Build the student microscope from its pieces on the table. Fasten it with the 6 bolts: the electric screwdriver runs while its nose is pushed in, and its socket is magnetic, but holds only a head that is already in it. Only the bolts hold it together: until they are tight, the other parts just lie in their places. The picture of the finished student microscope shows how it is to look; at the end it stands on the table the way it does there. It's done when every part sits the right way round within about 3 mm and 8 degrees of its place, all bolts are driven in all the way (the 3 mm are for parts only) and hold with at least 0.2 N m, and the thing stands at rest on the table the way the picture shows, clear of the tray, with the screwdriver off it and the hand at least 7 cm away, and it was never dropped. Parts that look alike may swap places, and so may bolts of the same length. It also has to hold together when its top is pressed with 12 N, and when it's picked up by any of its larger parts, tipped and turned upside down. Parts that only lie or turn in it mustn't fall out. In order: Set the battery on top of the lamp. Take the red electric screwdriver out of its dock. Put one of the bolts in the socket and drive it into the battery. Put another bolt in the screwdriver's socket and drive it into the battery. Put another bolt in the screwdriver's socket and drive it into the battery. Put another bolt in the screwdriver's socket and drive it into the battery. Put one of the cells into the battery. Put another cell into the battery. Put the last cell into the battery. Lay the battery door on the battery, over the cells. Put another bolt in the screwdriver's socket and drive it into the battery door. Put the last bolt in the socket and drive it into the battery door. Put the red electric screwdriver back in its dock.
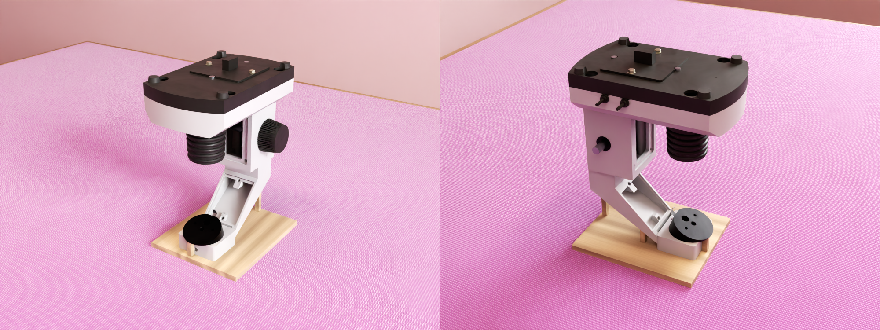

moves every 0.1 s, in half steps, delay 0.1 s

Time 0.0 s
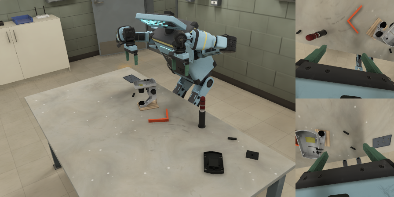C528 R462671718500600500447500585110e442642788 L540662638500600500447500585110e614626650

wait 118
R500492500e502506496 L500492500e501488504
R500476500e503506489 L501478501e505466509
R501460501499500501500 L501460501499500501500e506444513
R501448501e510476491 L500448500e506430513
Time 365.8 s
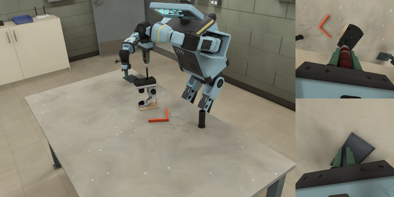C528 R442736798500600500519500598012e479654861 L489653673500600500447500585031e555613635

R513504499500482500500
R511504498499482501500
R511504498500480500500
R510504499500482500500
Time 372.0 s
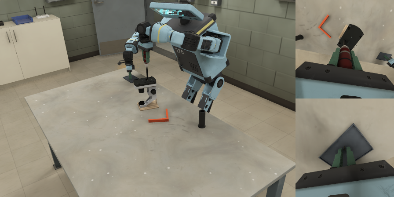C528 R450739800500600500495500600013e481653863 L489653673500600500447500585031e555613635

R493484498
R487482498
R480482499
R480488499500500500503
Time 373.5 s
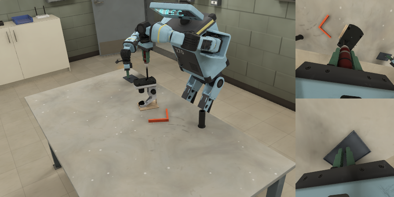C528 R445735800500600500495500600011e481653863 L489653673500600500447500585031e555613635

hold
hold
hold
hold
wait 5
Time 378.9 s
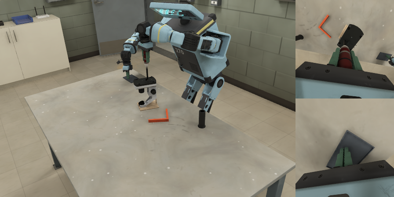C528 R445739800500600499523501597002e481654863 L489653673500600500447500585031e555613635

hold
hold
L500502500
L500506500
L501508499
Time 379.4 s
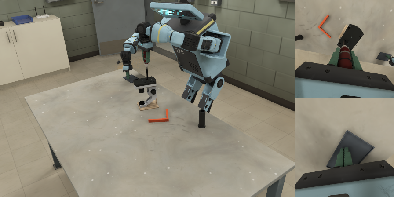C528 R445739800500600499523501597002e481654863 L489653673500600500447500585031e555613635

L501508499
L500508500
L500508500
L500498500
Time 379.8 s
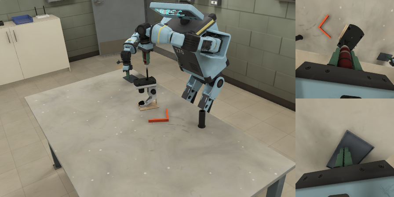C528 R445739800500600499523501597002e481654863 L489655673500600500447500585031e555614634

hold
hold
hold
L500498500
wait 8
L499500501
hold
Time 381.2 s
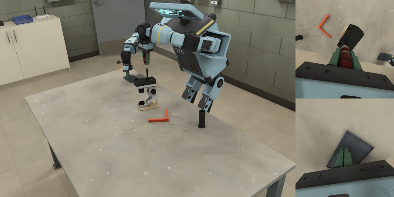C528 R445739800500600500523501597002e481654863 L489655672500600500447500585031e555614634

L500502503
hold
L499502501
hold
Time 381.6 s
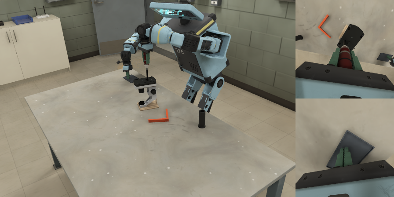C528 R445739800500600500523501597002e481654863 L489655673500600500447500585031e555614635

L499500499
L500500497
L500502497
L501502499
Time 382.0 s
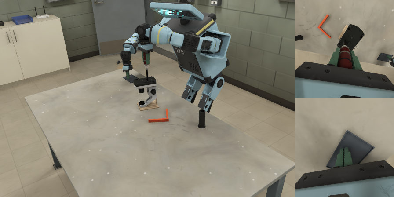C528 R445739800500600499523501597002e481654863 L489656672500600500447500585031e554615635

hold
L503502500
hold
L503500500
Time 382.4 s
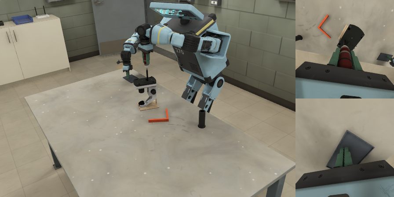C528 R445739801500600499523501597002e481654863 L489656672500600500447500585031e555615634

L501500501
L500500503
hold
L500500503
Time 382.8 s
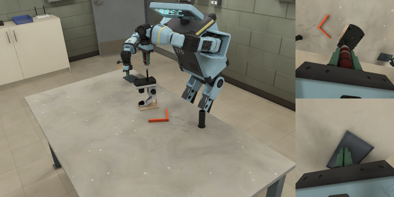C528 R445739800500600500523501597002e481654863 L489656672500600500447500585031e555615634

L499500501
hold
hold
L500500500
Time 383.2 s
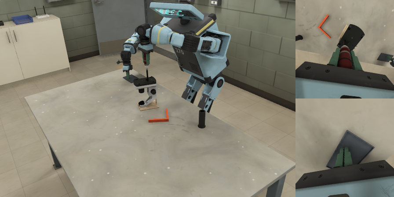C528 R445739800500600500523501597002e481654863 L489656673500600500447500585031e555615634

hold
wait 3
Le476578494
Re500500500
Le490534498
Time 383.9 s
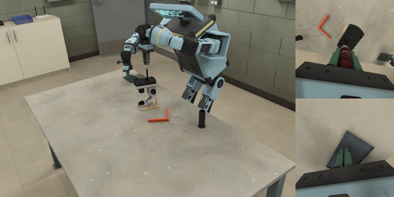C528 R445739801500600499523501597002e481655863 L489657673500600500447500585031e553620634

hold
hold
hold
hold
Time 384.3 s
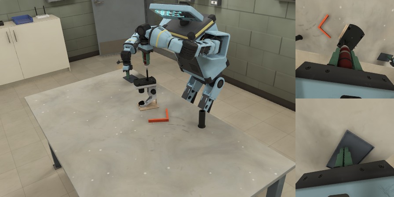C528 R445739800500600499523501597002e481655863 L489656673500600500447500585031e551625634

hold
L500504500
L500510500e506494497
L499514501
L499512501e506490497
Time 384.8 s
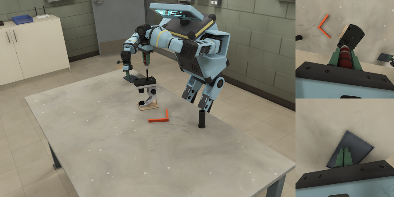C528 R445739801500600499523501597002e481654863 L489657673500600500447500585031e552624634

L497514500e506490497
hold
L500512500e507490496
hold
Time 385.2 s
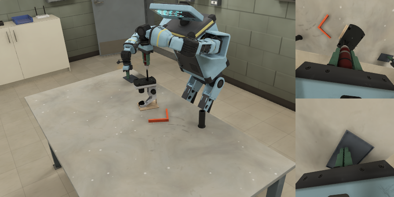C528 R445739801500600499523501597002e481655863 L489657673500600500447500584031e553621634

hold
hold
L497512500
hold
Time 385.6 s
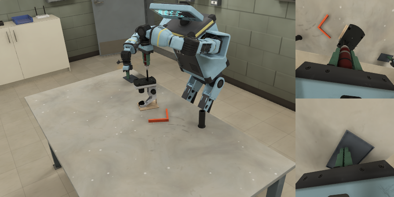C528 R445739801500600499523501597002e481655863 L489657673500600500446500584031e553620633

L499514501
hold
hold
hold
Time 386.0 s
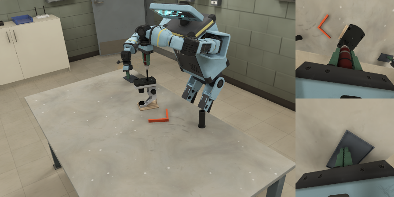C528 R446739801500600499523501597002e481655863 L489658673500600500446500584031e553620634

L499514499
hold
hold
hold
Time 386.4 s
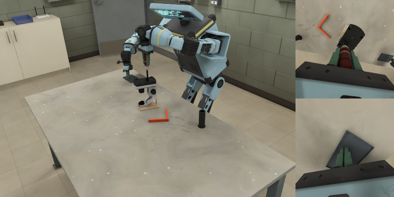C528 R445739801500600499523501597002e481655863 L489658673500600500446500584031e553620633

L499514501
hold
hold
L499514499
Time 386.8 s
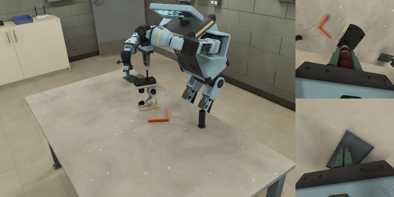C528 R445739801500600499523501597002e481655863 L489658673500600500446500584031e553620633

hold
hold
hold
hold
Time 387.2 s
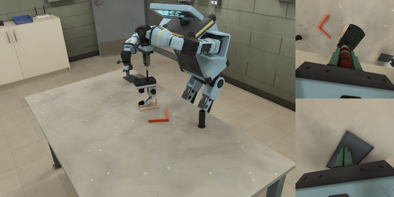C528 R445739801500600499523501597002e481655863 L489658672500600500446500584031e553620633

hold
hold
hold
hold
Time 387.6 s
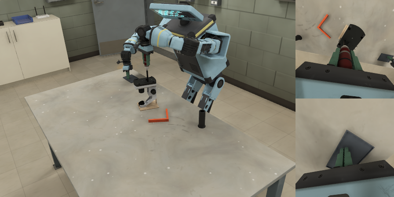C528 R445739801500600499523501597002e481655863 L489658672500600500446500584031e553620633

hold
hold
hold
hold
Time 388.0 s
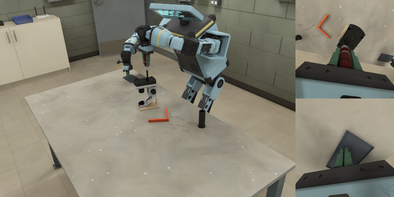C528 R445739801500600499523501597002e481655863 L489658672500600500446500584031e553620633

hold
hold
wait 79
R500500500500500500490
R499494499 L499508501
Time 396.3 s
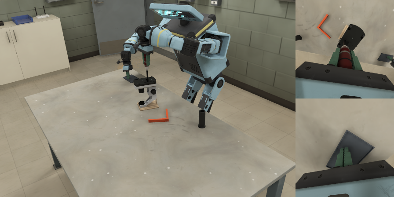C528 R445739801500600499523501597002e481655863 L489658672500600500446500584031e553621633

R499488499 L499506501
R500476492497502497500 L500500500
R505466479492506494500 L500494500
R510460454485510489500 L499482501
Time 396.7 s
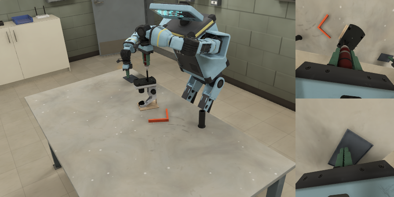C528 R446735799501600498524502597002e481654863 L489657673500600500446500584031e553620633

R515460430478514485500 L497472505e498478510
R519460413473518481500 L490458519e493458522
R522460405470522478500 L484460536e485454535
R524460401469522474500 L474468555
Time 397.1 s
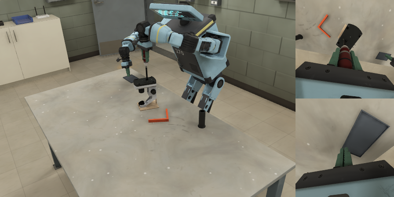C528 R449726784511597481536514592002e479654861 L488651675500600500447500585031e553616636

R524458401469522471500e482514473 L466474573
R522458402469522471500 L461478583
R521460401471520470500 L461484583
R525462402472518469500 L465490577
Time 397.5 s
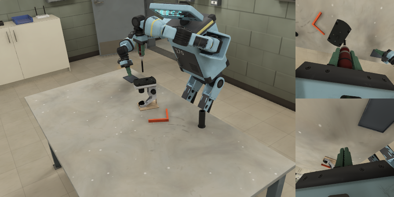C528 R454717762525587457555524580002e475658856 L480646691500600500447500585031e544609648

R522456402472518469500 L466484570
R524456404473518467500 L476488554
R524454404472518466500 L484492536
R527452404474516465500 L492494518
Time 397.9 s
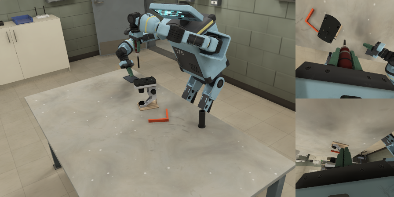C528 R459708741537568437570523567002e471665847 L474644704500600500447500585031e536608661

R528452405474514465500e486532454
R533450408475512463500 L500498500
R537446416475510463500
R541444423476510465500
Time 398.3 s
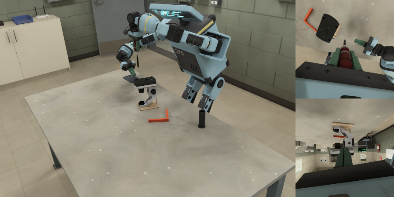C528 R466697721546543422582514556002e468672837 L473643706500600500447500585031e535608664

R539446430479508465500
R533458444483504472500
R522472462488504481500
R511486479493502490500 L500500500
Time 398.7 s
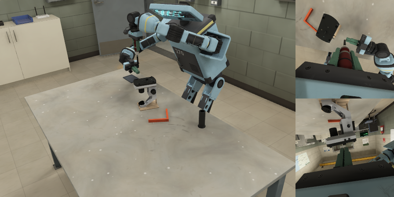C528 R473687708549521416586502551002e468680828 L473643706500600500447500585031e535608664

R505494493
R500498500499500499500
hold
R500502500
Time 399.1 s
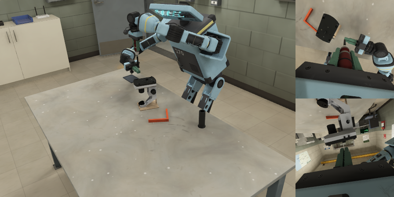C528 R474685706550518415586500550002e468682827 L473644706500600500447500585031e535608664

hold
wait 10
L500502500
L500506500
L503508500
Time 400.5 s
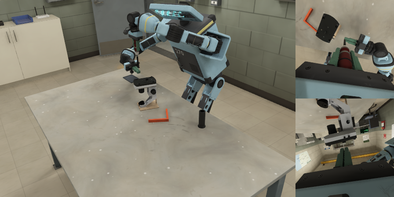C528 R474686706550518415586500550002e469682827 L473644706500600500447500585031e535608663

L503508500
L503508500
L501508501
L500508500
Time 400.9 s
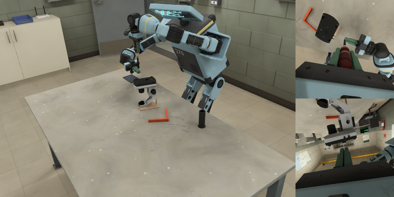C528 R474686706550518415586500550002e469682827 L474646706500600500447500585031e535609662

L500510500
L500510500
L501510501
L501510501
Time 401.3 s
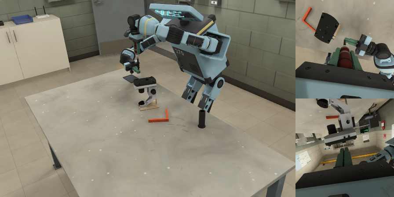C528 R474686706550518415586500550002e469682827 L474648706500600500447500585031e535610662

L500510500
L500508500
R500498500 L500498500
hold
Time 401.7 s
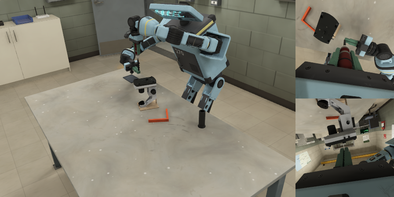C528 R474686706550518415586500550002e469682827 L474650706500600500447500585031e535611661

hold
hold
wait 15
L503498500
hold
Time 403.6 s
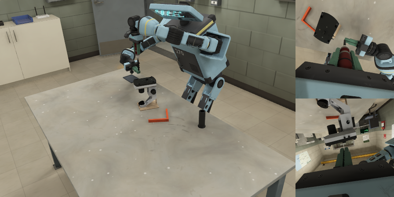C528 R474686706550518415586500550002e469682827 L474650706500600500447500585031e535611661

L500498503
L497498503
L496500501
L497500497
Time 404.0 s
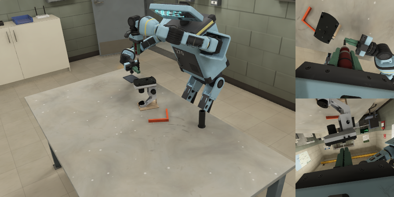C528 R474686706550518415586500550002e469682827 L474649706500600500447500585031e535610662

L502500496
L502498496500486500500
L501500499500458500500
L500500503500436500500
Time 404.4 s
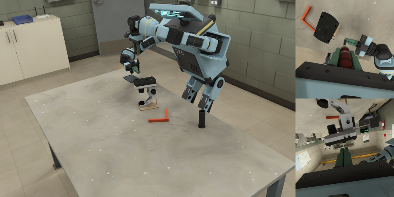C528 R474686706549518415586500550002e469682827 L474650706500600501443500582031e535611661

L501500501499430501500
L501500501500430500500
L500500500500430500500
L500500500500430500500
